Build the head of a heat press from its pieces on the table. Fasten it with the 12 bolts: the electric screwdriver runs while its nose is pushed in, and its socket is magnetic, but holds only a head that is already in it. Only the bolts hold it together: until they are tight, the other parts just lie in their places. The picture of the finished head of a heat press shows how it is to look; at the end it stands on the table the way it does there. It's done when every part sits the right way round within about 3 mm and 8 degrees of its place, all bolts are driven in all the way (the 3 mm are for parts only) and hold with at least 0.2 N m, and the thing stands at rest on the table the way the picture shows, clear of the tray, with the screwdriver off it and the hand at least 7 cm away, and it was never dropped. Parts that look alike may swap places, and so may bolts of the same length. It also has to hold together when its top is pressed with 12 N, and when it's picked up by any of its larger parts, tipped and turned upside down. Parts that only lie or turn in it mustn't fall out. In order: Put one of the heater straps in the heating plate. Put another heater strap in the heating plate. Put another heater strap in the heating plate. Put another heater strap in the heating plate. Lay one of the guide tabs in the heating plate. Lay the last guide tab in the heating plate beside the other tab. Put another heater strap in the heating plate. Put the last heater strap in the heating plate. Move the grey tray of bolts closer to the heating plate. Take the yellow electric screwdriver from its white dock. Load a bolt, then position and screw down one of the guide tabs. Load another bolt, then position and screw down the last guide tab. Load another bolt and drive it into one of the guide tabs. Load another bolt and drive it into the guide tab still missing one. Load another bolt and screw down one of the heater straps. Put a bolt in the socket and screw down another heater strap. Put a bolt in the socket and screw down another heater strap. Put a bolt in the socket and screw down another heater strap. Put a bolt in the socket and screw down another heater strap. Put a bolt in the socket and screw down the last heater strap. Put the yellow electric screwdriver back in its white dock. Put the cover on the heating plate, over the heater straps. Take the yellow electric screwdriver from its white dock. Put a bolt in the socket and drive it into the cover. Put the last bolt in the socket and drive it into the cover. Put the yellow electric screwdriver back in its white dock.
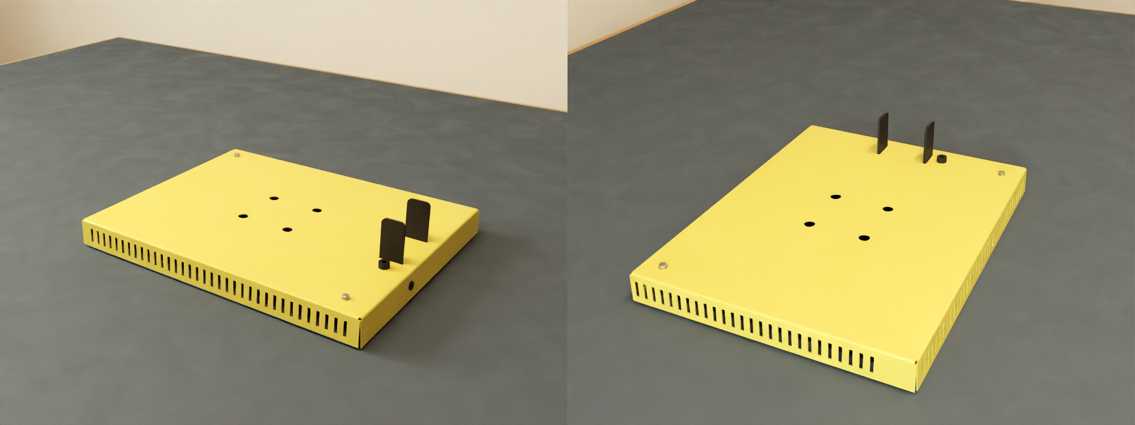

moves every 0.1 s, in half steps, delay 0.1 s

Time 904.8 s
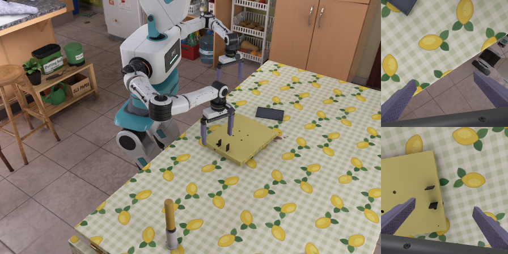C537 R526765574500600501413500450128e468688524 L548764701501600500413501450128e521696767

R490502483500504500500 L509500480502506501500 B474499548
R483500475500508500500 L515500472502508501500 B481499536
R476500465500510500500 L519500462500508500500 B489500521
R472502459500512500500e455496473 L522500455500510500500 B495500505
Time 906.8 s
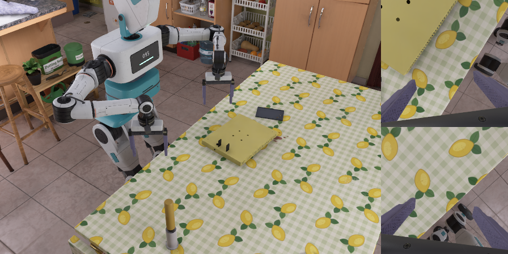C537 R449765543500600501400500502128e379688525 L532764641500600501400500502128e531699722

R499498502500500500500 L500500500 B531499453
R521498507498494499500 L503500523498496499500 B520499469
R538500508500490500500 L505498542498490499500 B509499488
R553498513500486500500 L510498557500486500500 B506500508
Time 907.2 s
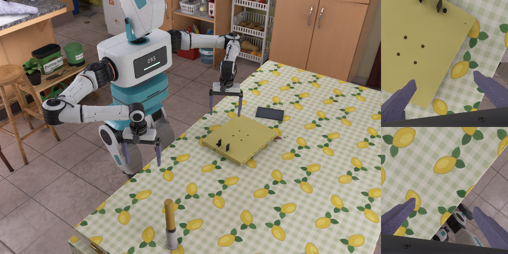C537 R445765532501600501401501512128e370688523 L539764620500600500401500513128e550699694

R563498517500484500500 L510500566500484500500 B514501526
R566500518499484502500 L512502567500484500500 B526501542
R563502517500486500500 L509502559500484500500 B535501554
R550500516500488500500 L500502548500486500500 B541502562
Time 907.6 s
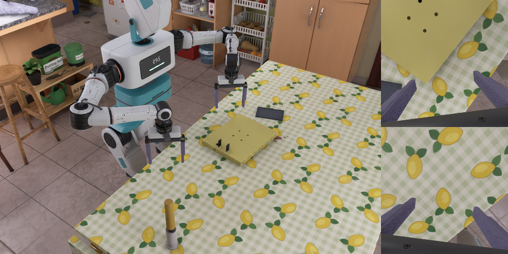C537 R475765534500600501400500492128e398688513 L548764640501600500400501492128e548698712

R533500515498490499500 L496500538501490503500 B542503564
R519500511498494499500 L499500522 B540502562
R503500503 L500500504 B535502555
R488500492501504498500 L501500487501502498500e509494489 B527501543
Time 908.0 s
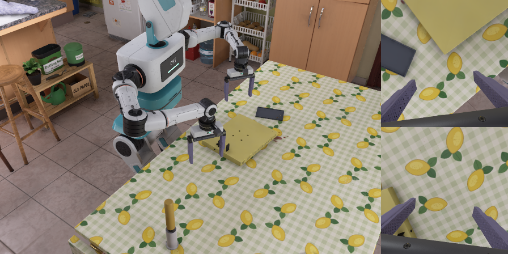C537 R516765539500600501406500467128e447688502 L560764660500600500405500467128e543697732

R475500482501508498500 L506500472501508498500 B517501526
R461500474501510498500 L510498458500512500500 B506500510
R457500470500512500500 L510498452500512500500
R465498476500510500500 L508498458501510498500
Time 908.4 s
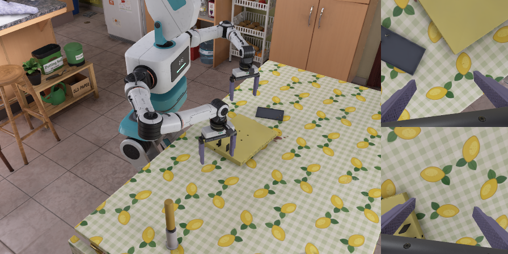C537 R522765537500600501406500466128e461688497 L566764658500600500406500467128e546697732

R481498485500506500500 L506500476501506498500
R492500492500504500500 L504502491
L502500496
hold
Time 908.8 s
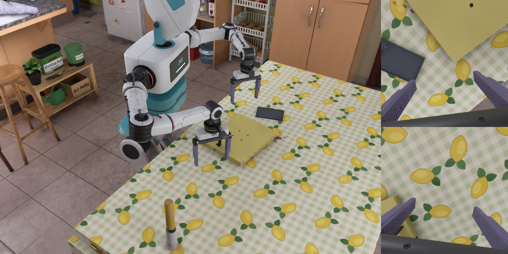C537 R518765534501600501404501471128e453688496 L567764653501600501404501470128e549698726

hold
hold
hold
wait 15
R496496489500502500496 L511502500500500500489
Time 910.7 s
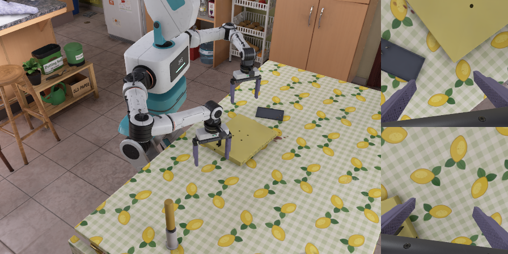C537 R518765534500600501404501471128e453688496 L567764653501600501404501470128e549698726

R488486473497508501500 L529508500500498500500
R480474452494516504490 L550514496500496500468
R471464432491520505500 L569518491500494500500
R467460417490524507492 L582522493500492500470
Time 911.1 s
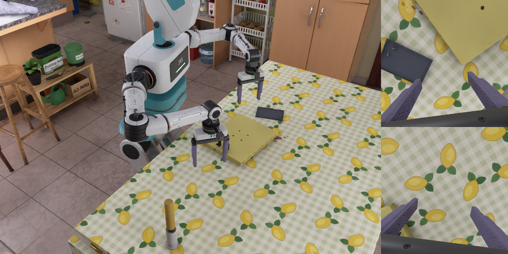C537 R515761526499600498402498479118e449687495 L575766653500600501405501468096e551699724

R465458412489526506500 L585522496500492500500
R463456411489526506493 L588520495499492497474
R461456410489526506500 L590518494499492497500
R461454410487526505492 L590518494501492498474
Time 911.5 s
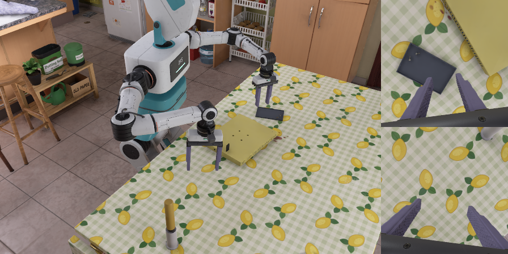C537 R506751507494599492400493498103e439686494 L594771651500600501407500463049e555701716

R463454411485526504500 L592522495501492498500e522500442
R462454413486526502493 L583528495499494497485
R459454414486524502500 L565536496499496497500
R456456412486524502492 L541542496500496496500
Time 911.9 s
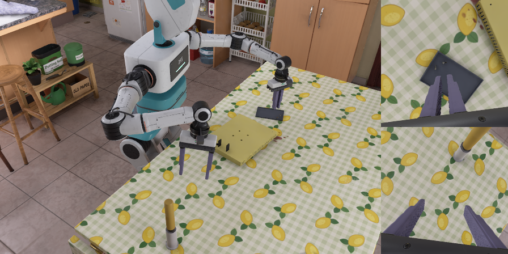C537 R497741488489598484402492519088e431685495 L612776650499600501409499458013e559702704

R458456413486526502500 L520540500
R458454413486526502493 L505528502
R456456412484524502500 L502512501
R454458412484524502493 L500502500500500500500
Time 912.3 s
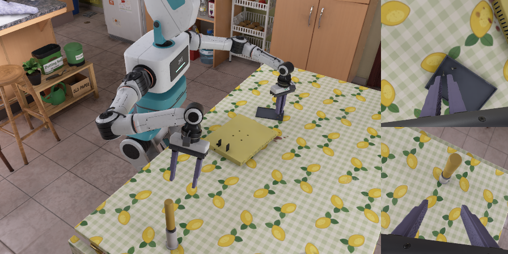C537 R487731468484596477408493538073e427685495 L616784650500600501410501457013e560706699

R457458411484524502500 L500500500
R463466420485522500495
R473480433485518500500
R482506448489514500500
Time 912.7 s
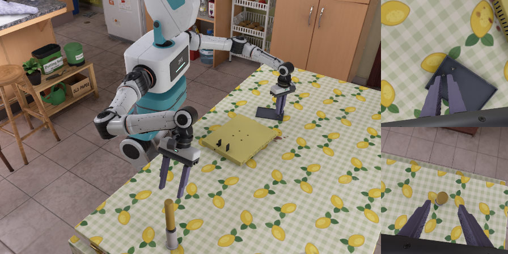C537 R478723450479593471416498554061e426684496 L616784650500600501410500457013e560706698

R490540467494506499500
R497566483496502500500
R501580494
R503584497498500499503
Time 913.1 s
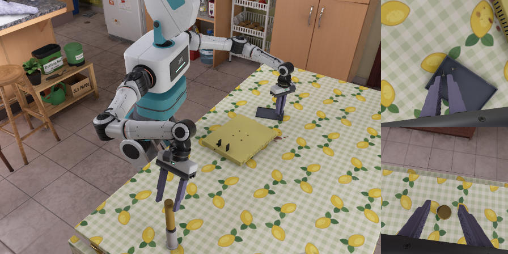C537 R476733444477592468419500558061e424686496 L616784650500600501410500457013e560706698

R503586499
R499576502500500500500
R500558504
R501536503500500500503
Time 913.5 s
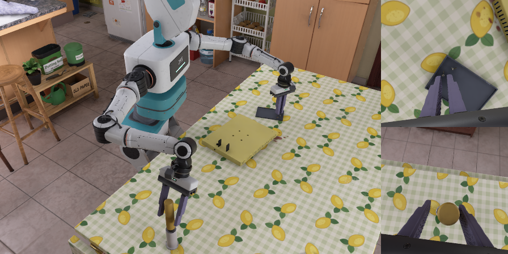C537 R476751444477592467419500559064e423689496 L616784650500600501410500457013e560706698

R502516501501500498496
R502502501
hold
hold
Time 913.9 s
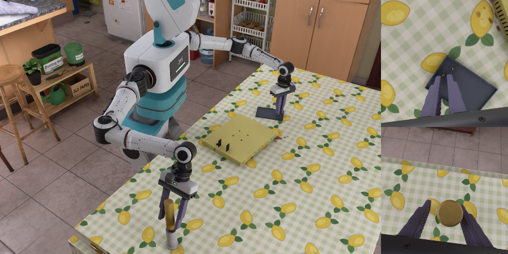C537 R476754444477592468419501559060e423690496 L616784650500600501410500457013e560706698

R500500500
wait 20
L500504500
L502512501
L501516503
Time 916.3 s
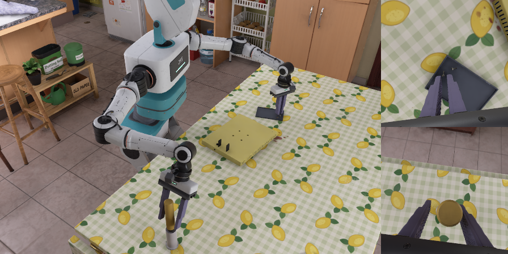C537 R476754444477592468419501559060e422690496 L616784650500600501410500457013e560706698

L501516503
L502510501
hold
L501502498
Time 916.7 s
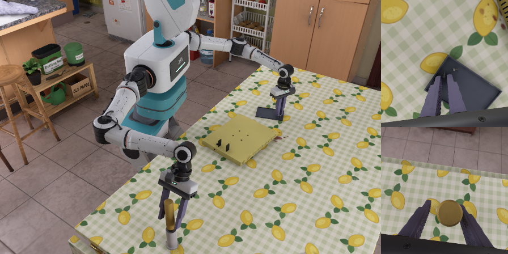C537 R476754444477592468419501559060e422690496 L616787650500600501410500457013e559707698

R500500500500500500460
R500500500500500500460
R500500500500500500460
hold
R500500500500500500460
R503500499500500500469
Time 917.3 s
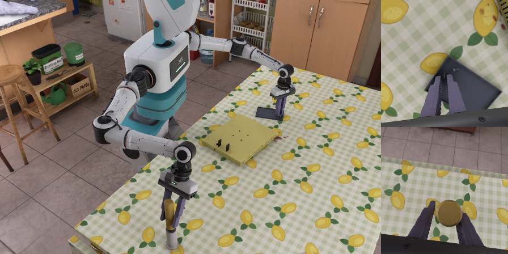C537 R476754445477592468419501559031e422690496 L616787650500600501410500457012e560707697

hold
hold
hold
hold
L500502500
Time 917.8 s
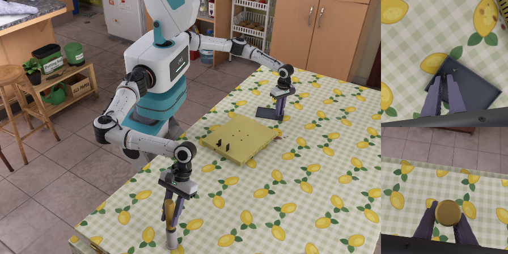C537 R476754445477592468419500559031e423690496 L616787650500600501410501457012e559707697

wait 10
L499502502
L497502503500500500488
hold
L499502502
hold
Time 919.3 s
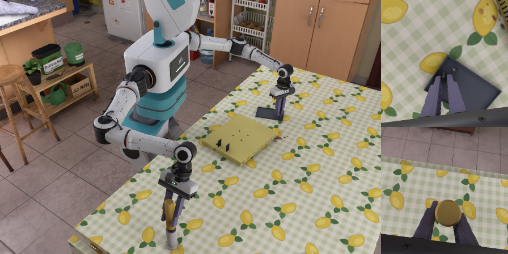C537 R476754445477592468419500559031e423690496 L616787651500600500410501457012e559707698

hold
hold
L500496504
L495486506
L485482513
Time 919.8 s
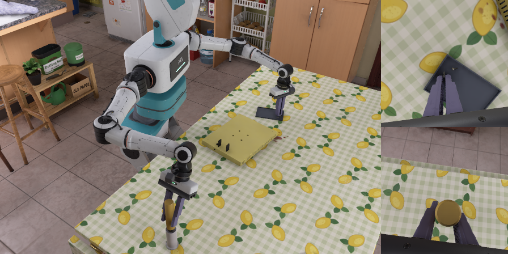C537 R476754445477592468419500559031e423690496 L616787651500600501410500457006e559707699

L474488528
L474502528
L485516515499498502500
L496518505501498503514
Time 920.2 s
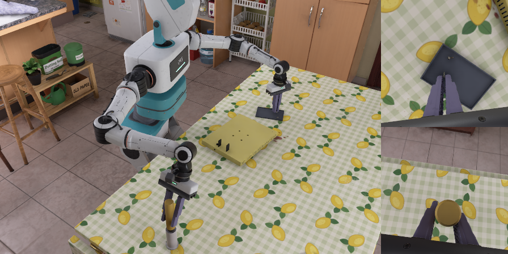C537 R476754445477592468419500559031e423690496 L611785656501600500410501457006e557706707

L500508500500500500506
hold
hold
hold
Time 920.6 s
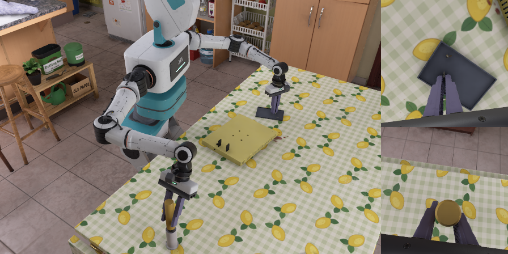C537 R476754445477592468419500559031e423690496 L610787656500600500410500456011e557707707

hold
hold
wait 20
R502486501 L501486498500502500500
R502464501 L502468496496504498503
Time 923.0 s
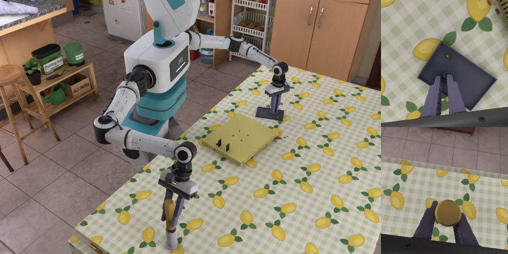C537 R476754445477592468419500559031e423690496 L610787656500600500410500457012e557707707

R501436503 L506458487485514495500
R502420505 L509462480473528492497
R503412503 L509480475471532491500
R500410500499500502500 L506500476475526491500
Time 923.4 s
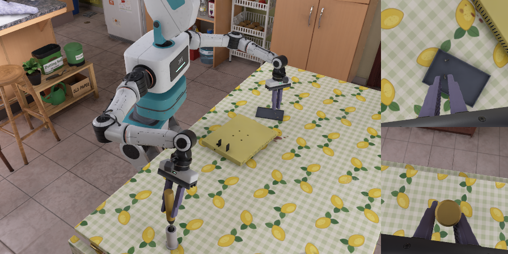C537 R477742445478592468419501558031e423688496 L612779654503599489406499467015e556705712

R501422507502496501500 L504518482484516493500
R509442524504490502500 L501532492491508496500
R523466547505480502500 L499528497e497506501
R537488569508472501500
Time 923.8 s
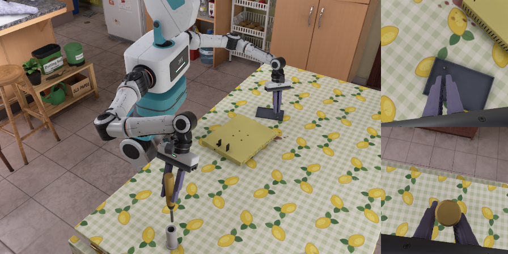C537 R478725449479593468416499554031e426686495 L612783650505597476402500481008e553708715

R541500584511466500500
R543502591512464499500
R545500596512464499500
R548500600512464499500
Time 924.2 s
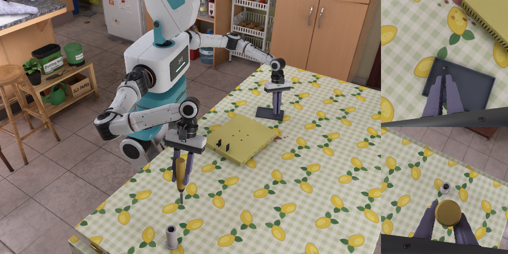C537 R488724467487595470405497530031e426685495 L612784650505597476402500481008e553708716

R548502598511464500500
R548502594511464500500e525488498
R547500591510462498500
R545496595508462497500
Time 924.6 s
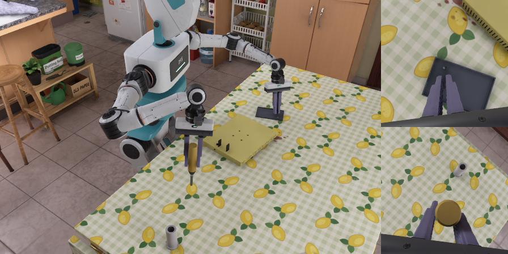C537 R498725488495597475400496502031e431684495 L612784650505597476402501481008e553708716

R545498596508462497500
R548498594506462496500
R549500592505462498500e549484504
R550500590503462497500
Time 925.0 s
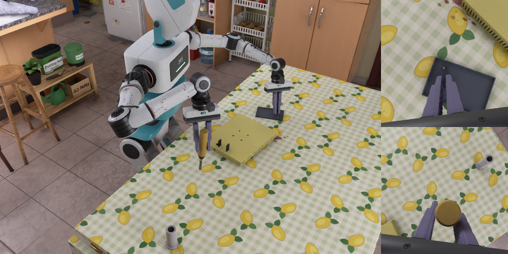C537 R509724508504598479404498473031e439682495 L612784650505597476402501481008e553708716

R550498590504462495500
R548500589504462495500
R543498589502464495500
R543496591501462494500
